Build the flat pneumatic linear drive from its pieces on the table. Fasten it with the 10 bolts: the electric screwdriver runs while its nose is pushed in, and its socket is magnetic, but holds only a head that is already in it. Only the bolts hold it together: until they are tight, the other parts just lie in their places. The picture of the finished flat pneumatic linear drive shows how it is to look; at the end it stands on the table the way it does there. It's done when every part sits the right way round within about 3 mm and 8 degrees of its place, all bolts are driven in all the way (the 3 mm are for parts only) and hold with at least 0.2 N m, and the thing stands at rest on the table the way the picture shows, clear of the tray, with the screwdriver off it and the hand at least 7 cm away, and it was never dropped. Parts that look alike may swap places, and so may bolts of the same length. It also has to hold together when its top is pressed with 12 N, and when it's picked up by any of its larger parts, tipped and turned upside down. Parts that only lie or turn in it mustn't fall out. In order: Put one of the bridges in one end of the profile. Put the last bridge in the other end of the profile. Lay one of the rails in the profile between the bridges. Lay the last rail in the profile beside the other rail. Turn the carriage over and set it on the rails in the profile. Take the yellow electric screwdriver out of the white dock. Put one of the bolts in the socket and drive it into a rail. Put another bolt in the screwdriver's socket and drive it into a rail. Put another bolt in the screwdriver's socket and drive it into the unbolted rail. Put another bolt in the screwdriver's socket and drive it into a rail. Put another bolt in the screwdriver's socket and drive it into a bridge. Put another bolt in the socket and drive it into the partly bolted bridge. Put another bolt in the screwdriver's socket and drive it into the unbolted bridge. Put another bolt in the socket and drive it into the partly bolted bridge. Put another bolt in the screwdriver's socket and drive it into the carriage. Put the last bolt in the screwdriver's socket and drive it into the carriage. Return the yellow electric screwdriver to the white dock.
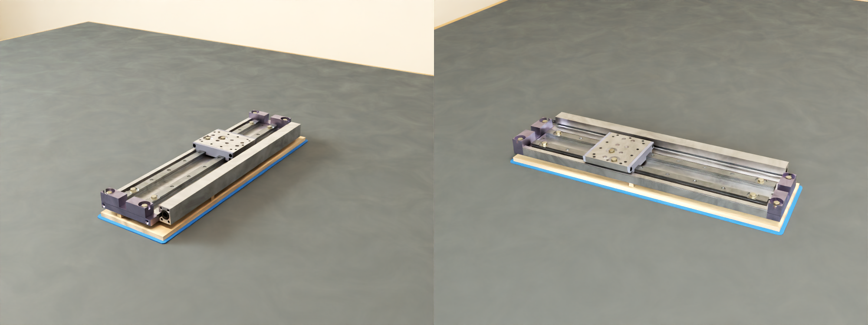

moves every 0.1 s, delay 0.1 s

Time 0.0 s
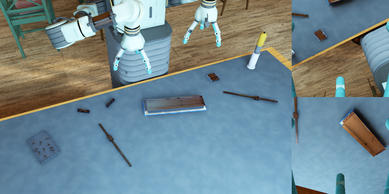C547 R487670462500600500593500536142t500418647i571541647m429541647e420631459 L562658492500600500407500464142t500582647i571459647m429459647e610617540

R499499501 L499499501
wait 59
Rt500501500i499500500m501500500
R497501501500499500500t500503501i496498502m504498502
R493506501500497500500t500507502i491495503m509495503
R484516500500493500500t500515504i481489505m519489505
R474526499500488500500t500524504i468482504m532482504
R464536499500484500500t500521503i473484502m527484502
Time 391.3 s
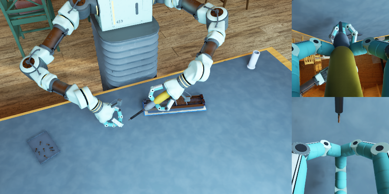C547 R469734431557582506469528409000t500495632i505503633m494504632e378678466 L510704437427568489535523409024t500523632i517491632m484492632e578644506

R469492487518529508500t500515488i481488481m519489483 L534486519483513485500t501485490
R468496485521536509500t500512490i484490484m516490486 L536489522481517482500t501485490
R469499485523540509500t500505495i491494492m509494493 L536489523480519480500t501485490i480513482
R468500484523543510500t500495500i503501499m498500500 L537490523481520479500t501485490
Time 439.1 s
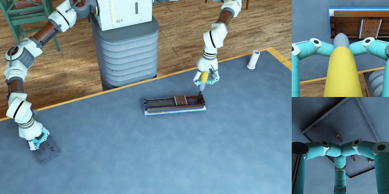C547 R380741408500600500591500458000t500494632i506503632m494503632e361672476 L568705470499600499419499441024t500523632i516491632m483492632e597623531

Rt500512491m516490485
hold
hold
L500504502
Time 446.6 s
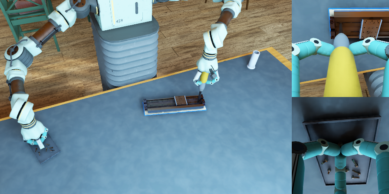C547 R380745410500600499599500510001t500492633i508505632m493504633e360672477 L568706470499600498419498441024t500523632i516491632m483491632e598625532

R500485501t500502500i498499500m501499500
R501481501t500504497i495497496m505496495
R501482501
R501485501t500505496i494497495m506496495
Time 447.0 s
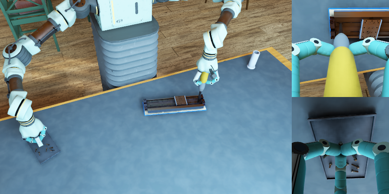C547 R380741410500600499599500510000t500493633i507504633m494504633e359670477 L568706470499600498419498441024t500523632i516491632m483491632e598625532

R501490501t500505497i494497496
hold
hold
hold
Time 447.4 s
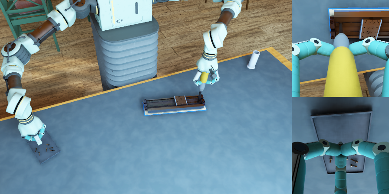C547 R380738410500600499599500510000t500493633i507504633m494505633e358668477 L568706470499600498419498441024t500523632i516491632m483491632e598625532

hold
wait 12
R501497501500499500500
R502493502500498499500
R506489503500493498500
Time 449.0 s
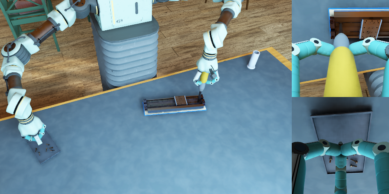C547 R380738410500600499599500511000t500493633i507504633m494505633e358668477 L568706470499600498419498441024t500523632i516491632m483491632e598625532

R512486504499485497500
R520487505499474495500
R527490507498463493500
R533494509498456491500
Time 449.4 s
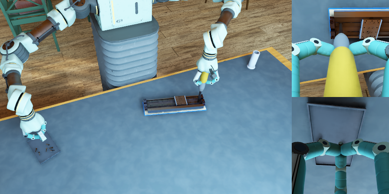C547 R385734412505600499594496533000t500493633i507504633m494505633e357667478 L568706470499600498419498441024t500523632i516491632m483491632e598625532

R537497510496452490500
R538499510495451489500
R538500510493451489500
R538500510491452489500 L500504502
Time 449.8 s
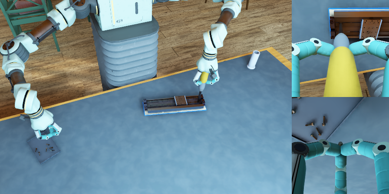C547 R398733415517599501558489581000t500493633i507504633m494505633e357667478 L568706470499600498419498441024t500523632i516491632m483491632e598625532

R538498510489452489500 L500503502
R539497509488452489500 L500500502
R539497509487452488500 L501496503i483515483
R539498509485453488500 L500489503
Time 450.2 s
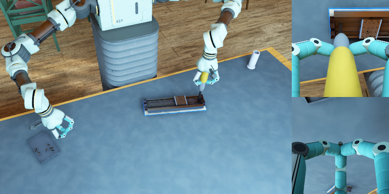C547 R412733418530595502500498600000t500493633i507504633m494505633e358668477 L568705470499600499419498441024t500523632i516491632m483491632e598625532

R538499509483454488500 L498479502499500501500i482515482
R538499509481454488500 L493470498498502503500i481515482
R537499510480455488500 L485466493497504507500
R536499510479456488500 L475475487496507512500i481514483m516508488
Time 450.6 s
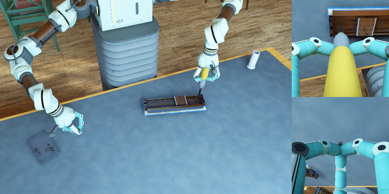C547 R427733421542591503446522581000t500493633i507504633m494505633e360670476 L566698470497600497418496442024t500523632i517492632m484491632e598622533

R537499510478457487500 L464486478493510517500
R538499510476457487500 L456497472492513520500
R539500510474458487500 L453503469491514522500i481514482
R538499510473459487500 L452505469491514523500
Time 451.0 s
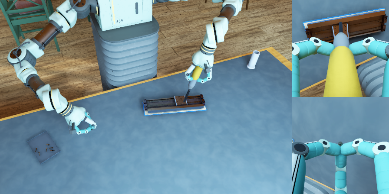C547 R441733424554584504419550532000t500493633i507504633m494505633e363674475 L552694461475597492415474455024t500523632i517492632m484491632e597624530

R538498510472460487500 L453506469490514524500
R537497509471460487500 L453506469490514524500m516509488
R537499509469461487500 L453505469490514524500
R537500508468463486500 L452507470491513522500
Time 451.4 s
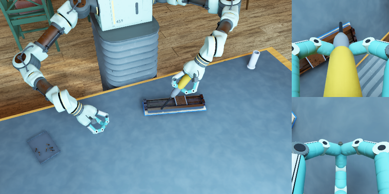C547 R455732427564577506428563471000t500493633i507504633m494505633e367678474 L534696449447584489420446474024t500523632i517492632m484491632e594637522

R536500509467465486500 L452511472492512519500
R535501509469468487500 L453515477493509515500
R529504509473472489500 L457519484495506511500
R523507507479479491500 L464519491497503506500
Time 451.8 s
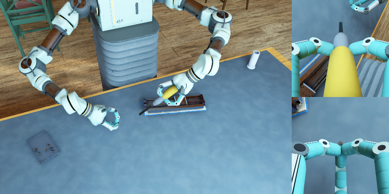C547 R469733430573568507461550423000t500493633i507504633m494505633e372684473 L516701439428569491432427490024t500523632i517492632m484491632e584651512

R514508505486487494500 L475516496
R508506504493494497500 L485510499
R503503502 L493505501i480514482
R502500501
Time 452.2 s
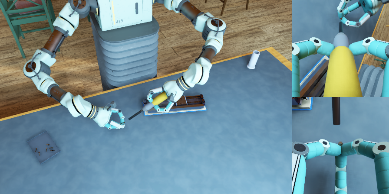C547 R474736431576564508477538410000t500493633i507504633m494505633e376688473 L507707437425566491435425493024t500523632i517492632m484491632e578658507

hold
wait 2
Li480513482
hold
hold
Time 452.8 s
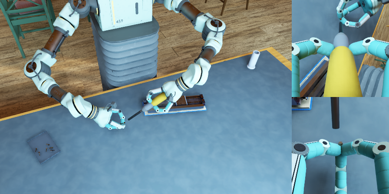C547 R474736431576564508477538411000t500493633i507504633m494505633e376689473 L507707437425566491434425493024t500523632i517492632m484491632e578659507

Li480514482
hold
Lm516510488
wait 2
R500498502499499500500
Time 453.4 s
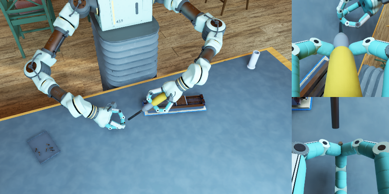C547 R474736431576564508477538411000t500493633i507504633m494505633e376689473 L507707437425566491434425493024t500523632i517491632m484491632e578659507

hold
hold
hold
R502498502
R506496505
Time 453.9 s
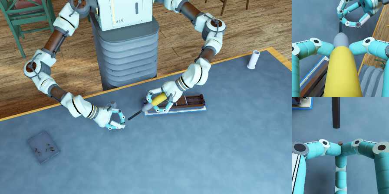C547 R474736431576564508478538410000t500493633i507504633m494505633e376689473 L507707437425566491434425493024t500523632i517491632m484491632e578658507

R509493507
R510491507
R509491505
R507494503
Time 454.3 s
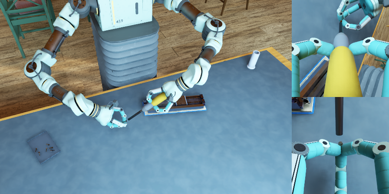C547 R476735433576564508478538410000t500493633i507504633m494505633e377688472 L507707437425566491434425493024t500523632i517491632m484491632e578659507

R505495502 Li480513482
R503496502
R502496502
R502497502
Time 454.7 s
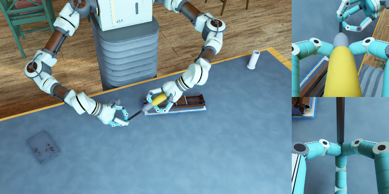C547 R478733433576564508478538410000t500493633i507504633m494505633e378688472 L507707437425566491435425493024t500523632i516491632m484491632e578658507

R502498502t500504497
R502499502
R502500502
hold
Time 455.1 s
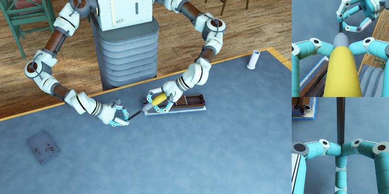C547 R478733433576564508478538410000t500493633i507504633m494505633e378688472 L507707437425566491435425493024t500523632i516491632m483492632e578658507

R502499501500500503500
R501497501499500507500
R501496501498500511500 L500498502503497501500
R500496501497499513500 L500498502508492502500
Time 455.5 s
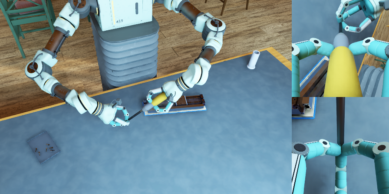C547 R479734433574567508477537410000t500493633i507504633m494505633e379688471 L507707437425566491434425493024t500523632i516491632m483491632e578658507

R500496500497499513500 L500498503515487502500
R500495501498499513500t500505497i493497495m507495495 L499498503520482502500e498494497
R500495501498499511500i493496495 L499498503523479503500
R500496502t500506496i492496494m508494494 L499498503525477503500
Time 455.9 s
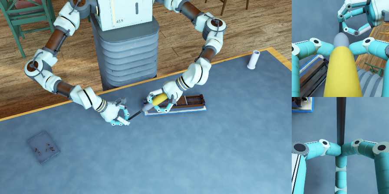C547 R478733433563578507472530409000t500493633i507504633m494505633e381683466 L507707437425566491438426472024t500523632i516491632m483491632e578658507

Ri491495494m509494493 L499498503526476503500
R501497501t500506495i491494493m510493492 L499498503526476502500
Rt500507495i490494492m511493491 L499498503526476503500
R501496501 L499498502526476503500
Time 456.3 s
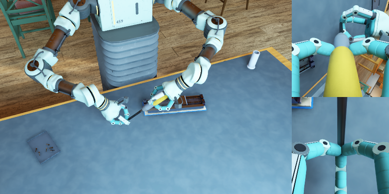C547 R478733433558581506471528408000t500494633i507505633m494505634e383681465 L507707437426566490455440434024t500523632i516491632m483492632e579655507

Ri491494493m509494493 L500498502526476503500
R501497502t500504497i494496496m506496496 L499497502526476502500
R501498502 L499498502526476502500
R501498501 L498498502526476502500
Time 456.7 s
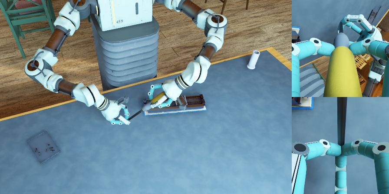C547 R478732433558581506471528408000t500494633i507505633m494504634e383681465 L507706437427567489482465408024t500523632i516491632m483492632e579653507

Rm506496495 L499498502526476503500m517509488
L499497502525477503500
R502497501 L499497502524478502500
R502497502 L499498501522480502500e493491494
